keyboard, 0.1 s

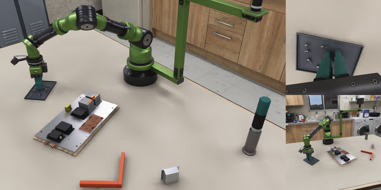R -487 741 1086, -6 100 -2, -27 0 96, 12. Camera 757, 0 59 81, 100 0 0

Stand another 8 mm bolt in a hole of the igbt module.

> x12
